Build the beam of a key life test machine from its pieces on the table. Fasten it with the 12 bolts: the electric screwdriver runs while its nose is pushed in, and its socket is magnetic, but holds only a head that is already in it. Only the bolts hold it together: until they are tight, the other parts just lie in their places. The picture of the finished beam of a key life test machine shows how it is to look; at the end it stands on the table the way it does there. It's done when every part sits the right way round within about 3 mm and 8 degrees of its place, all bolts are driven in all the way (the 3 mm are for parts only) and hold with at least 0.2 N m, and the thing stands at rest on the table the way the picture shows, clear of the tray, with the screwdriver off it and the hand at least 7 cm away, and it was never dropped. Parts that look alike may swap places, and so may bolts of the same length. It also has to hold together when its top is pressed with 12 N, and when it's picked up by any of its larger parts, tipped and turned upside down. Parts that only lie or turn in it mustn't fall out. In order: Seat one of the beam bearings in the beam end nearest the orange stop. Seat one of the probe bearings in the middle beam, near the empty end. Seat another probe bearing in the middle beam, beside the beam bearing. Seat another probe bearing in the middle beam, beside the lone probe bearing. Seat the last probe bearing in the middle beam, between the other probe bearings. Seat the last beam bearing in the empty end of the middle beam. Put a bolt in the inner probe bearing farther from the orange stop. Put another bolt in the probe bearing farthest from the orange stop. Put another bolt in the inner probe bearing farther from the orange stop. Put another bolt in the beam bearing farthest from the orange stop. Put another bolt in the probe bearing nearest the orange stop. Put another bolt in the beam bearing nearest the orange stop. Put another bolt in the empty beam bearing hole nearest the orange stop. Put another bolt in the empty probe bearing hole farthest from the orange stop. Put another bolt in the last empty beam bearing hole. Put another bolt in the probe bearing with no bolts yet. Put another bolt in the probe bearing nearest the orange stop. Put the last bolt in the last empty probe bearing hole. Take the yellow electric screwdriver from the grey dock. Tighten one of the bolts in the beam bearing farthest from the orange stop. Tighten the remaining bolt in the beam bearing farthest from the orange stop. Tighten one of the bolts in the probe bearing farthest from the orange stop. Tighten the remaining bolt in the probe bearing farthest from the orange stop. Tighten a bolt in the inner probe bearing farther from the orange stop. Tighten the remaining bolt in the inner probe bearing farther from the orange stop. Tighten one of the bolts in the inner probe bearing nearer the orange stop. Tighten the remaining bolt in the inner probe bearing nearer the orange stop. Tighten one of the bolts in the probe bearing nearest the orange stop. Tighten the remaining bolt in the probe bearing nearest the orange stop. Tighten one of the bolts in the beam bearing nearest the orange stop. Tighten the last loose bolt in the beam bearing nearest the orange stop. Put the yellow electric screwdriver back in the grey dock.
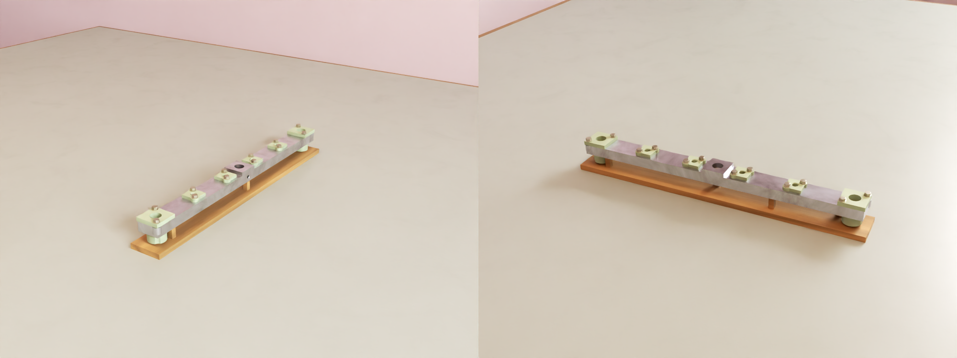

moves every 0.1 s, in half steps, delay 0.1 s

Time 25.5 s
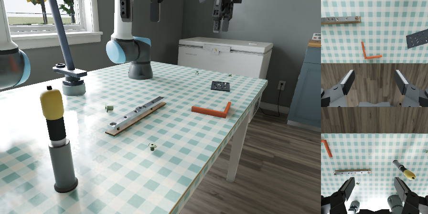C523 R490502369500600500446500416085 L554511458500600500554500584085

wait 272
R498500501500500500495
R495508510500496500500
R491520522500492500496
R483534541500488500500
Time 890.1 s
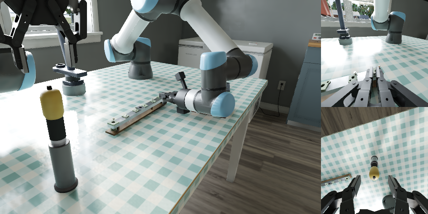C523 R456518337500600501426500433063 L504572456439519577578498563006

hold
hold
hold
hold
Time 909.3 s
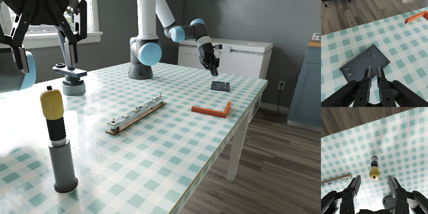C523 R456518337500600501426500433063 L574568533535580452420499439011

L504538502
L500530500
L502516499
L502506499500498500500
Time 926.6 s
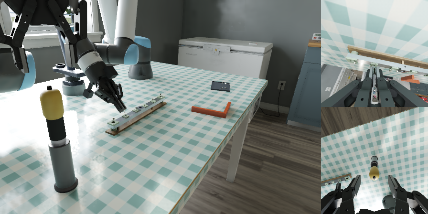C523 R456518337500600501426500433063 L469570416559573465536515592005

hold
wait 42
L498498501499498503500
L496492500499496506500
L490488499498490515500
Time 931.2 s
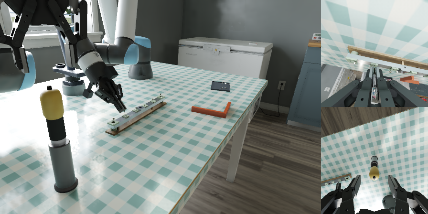C523 R456518337500600501426500433063 L469570416558574466535516592005

L484488501498482530500
L478492499495474545500
L473496498493466556500
L470500498492462562500
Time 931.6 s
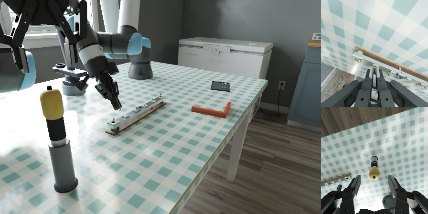C523 R456518337500600501426500433063 L464568416539588472509527596005

L467500497492464562500
L467500497493464564500
L470498498491462565500
L469498496491462565500
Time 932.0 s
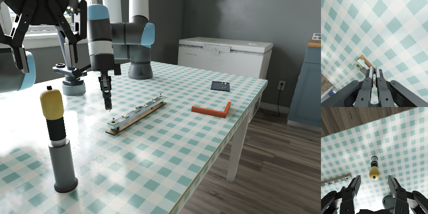C523 R456518337500600501426500433063 L457568415504596472468528591005

L470496493490464563500
L471498495492464562500
L471500495491464560500
L476510499491470550500
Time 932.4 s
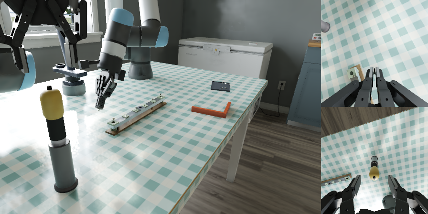C523 R456518337500600501426500433063 L450567414470587462435511575005

L483522499495480536500
L490532499497488521500
L497536499496496509500
L500532500
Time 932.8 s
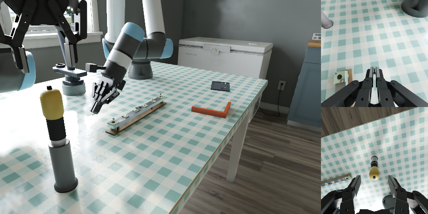C523 R456518337500600501426500433063 L448572414460580456427501568005

L500520500
L500508500
hold
hold
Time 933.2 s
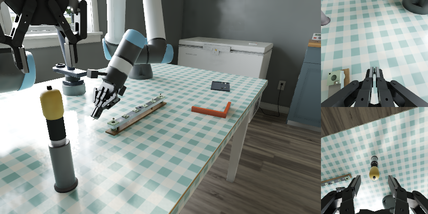C523 R456518337500600501426500433063 L448576414459580455427501568005

hold
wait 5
L499502498
L499506498
L502508499
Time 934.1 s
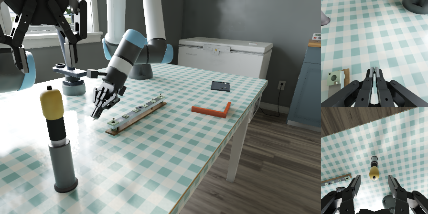C523 R456518337500600501426500433063 L448576413459580455427501568005

L503508501
L501508502
L500506500
L499506498
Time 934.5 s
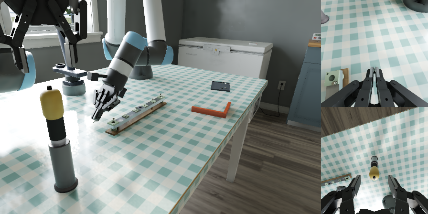C523 R456518337500600501426500433063 L448578413459580455427501568005

L499506498
L500506500
L500506500
L500506500
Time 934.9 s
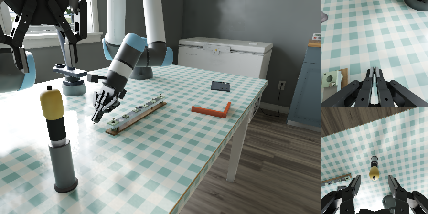C523 R456518337500600501426500433063 L448579413459580455427501568005

L500506500
L500500500
hold
hold
hold
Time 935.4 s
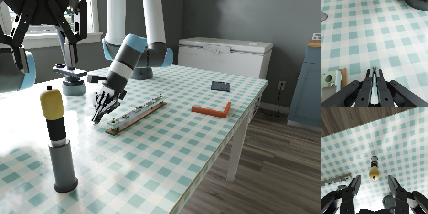C523 R456518337500600501426500433063 L448579413459580455427501568005

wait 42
L500500500500500500514
L500500500500500500505
hold
hold
hold
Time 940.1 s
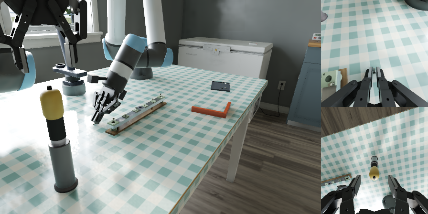C523 R456518337500600501426500433063 L448579413459580455427501568011

L500498500
L501494502
L501488502498500504500
L501486502494500506500
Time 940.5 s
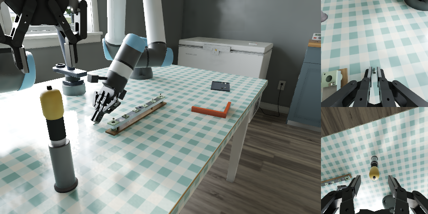C523 R456518337500600501426500433063 L448579413459580455427501568011

L501490502491500508500
L503494501491500508500
L500498500493500507500
hold
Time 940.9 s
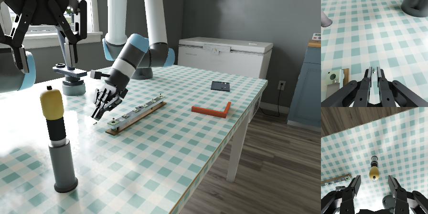C523 R456518337500600501426500433063 L449576414455575451427501568011

L500502500
hold
hold
hold
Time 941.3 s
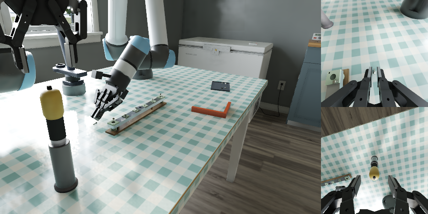C523 R456518337500600501426500433063 L449577414454573450427501568011

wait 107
L500502500501498502500
L499504498501492502500
L498508497500490500500
L498510497500494500500
L497512499
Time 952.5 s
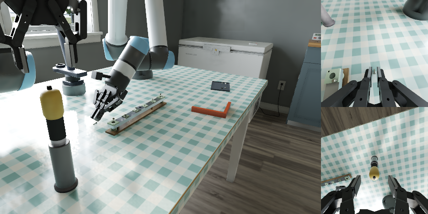C523 R456518337500600501426500433063 L448578413456573448423500564011

L498510501
L500508500
L502506499
L500506500
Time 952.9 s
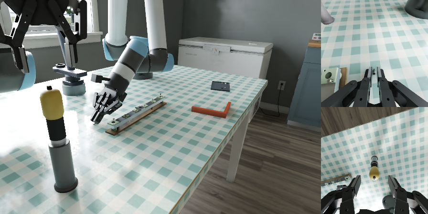C523 R456518337500600501426500433063 L448580413456573448423500564011

L500500500
hold
hold
hold
hold
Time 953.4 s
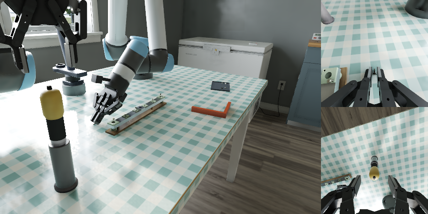C523 R456518337500600501426500433063 L448580413456573448423500564011

hold
L500500500500500500489
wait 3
L499498498
L499494498
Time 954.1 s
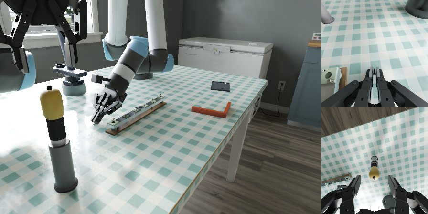C523 R456518337500600501426500433063 L448580413456573448423500564006

L500490500
L499484503
L498482501
L500490500
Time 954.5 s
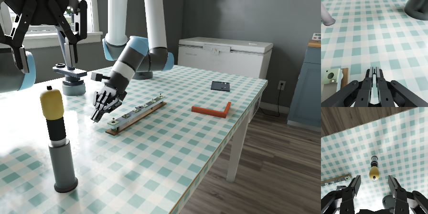C523 R456518337500600501426500433063 L448578413456573447423500564006

hold
hold
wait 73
L500498500
L503492501
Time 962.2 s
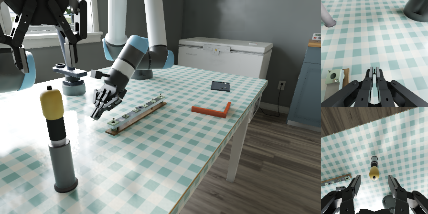C523 R456518337500600501426500433063 L448576413456573448423500564006

L506484501
L510470501501502497500
L514458500500504493500
L518462503503514479500
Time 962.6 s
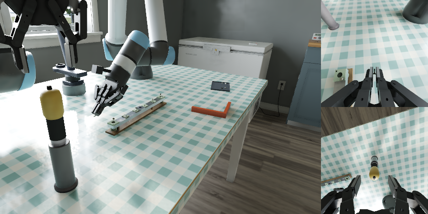C523 R456518337500600501426500433063 L450571413457574448424501565006

L519472504506526465500
L520484506510536456500
L523492507510542449500
L523494507510544444500
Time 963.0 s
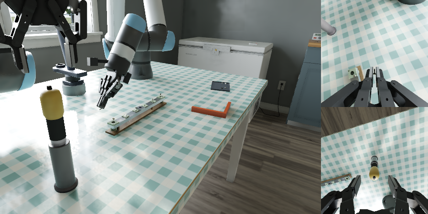C523 R456518337500600501426500433063 L454566414468586460442516580006

L522494505509544443500
L524494504509544443500
L525494506509542443500
L527492505509542443500
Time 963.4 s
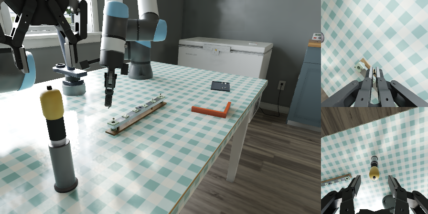C523 R456518337500600501426500433063 L459565415496596472482527595006

L527492505509544443500
L525492503509544443500
L525494503508544441500
L523498502508540445500
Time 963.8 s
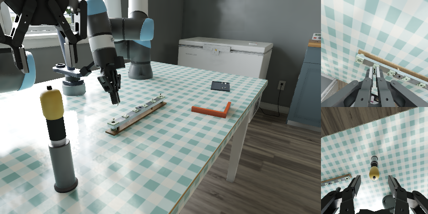C523 R456518337500600501426500433063 L466563417532591474531516594006

L518504503508534452500
L514512500504526465500
L509522499501516478500
L503528501501506490500
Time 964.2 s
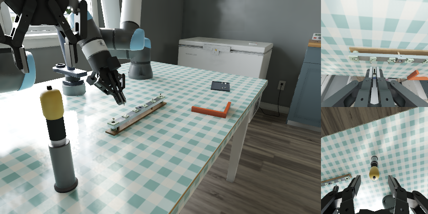C523 R456518337500600501426500433063 L469564417548582469551502586006

L499530498
L499524498
L500514500
L500506500
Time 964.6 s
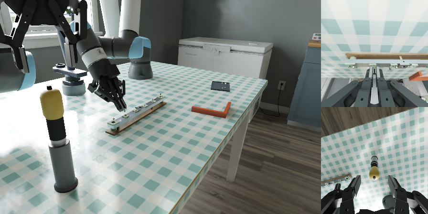C523 R456518337500600501426500433063 L469570417550581469552501586006

hold
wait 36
L500502500
L500504500
L503506501
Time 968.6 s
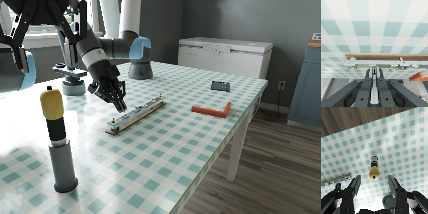C523 R456518337500600501426500433063 L469570417550581469552501586006

L503504501
L500504500
L500504500
L500506500
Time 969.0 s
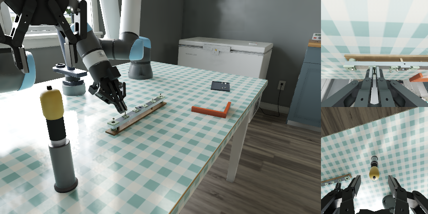C523 R456518337500600501426500433063 L469571417550581469552501586006

hold
L500504500
L500504500
L502506499
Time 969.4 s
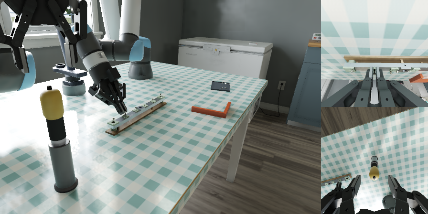C523 R456518337500600501426500433063 L469572417550581469552501586006

L502506499
hold
L500504500
L500508500
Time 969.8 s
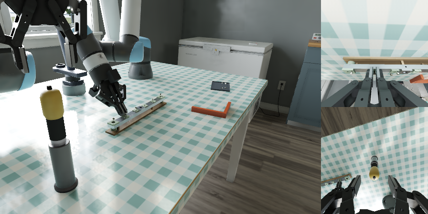C523 R456518337500600501426500433063 L470573417550581469552501586006

L500500500
hold
hold
hold
